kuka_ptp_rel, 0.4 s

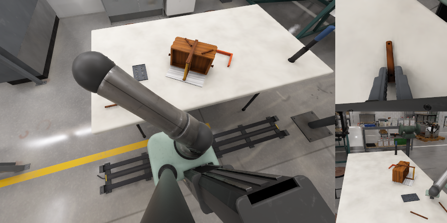R joints -55 50 -27 93 0 82 -30, 410 193 18, -38 -62 -69, -86 52 0, 12. Torso joints 401. Base. Camera -11 134 629, 39 -11 -91, -28 -96 0

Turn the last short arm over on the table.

PTP_REL {A1 -1.05, A2 -10.76, A3 -1.24, A4 9.79, A5 1.75, A6 -13.31, A7 -3.26}
GRIP(10.4)
